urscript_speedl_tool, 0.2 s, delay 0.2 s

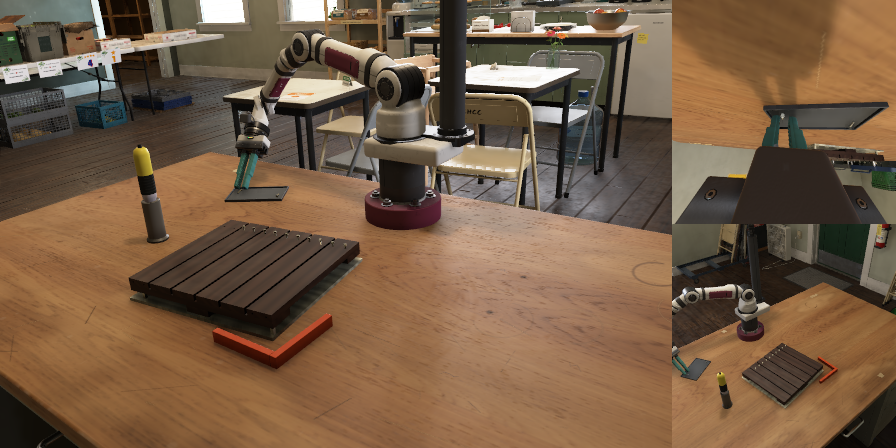R -280 485 1475, -25 71 -66, 93 0 -36, 12. Camera 506, -3 38 92, 100 7 0

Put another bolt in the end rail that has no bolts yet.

speedl(in_tool([0.013, -0.005, 0.011, -0.02, 0.00, -0.03]), a=5)
rq_move(216)
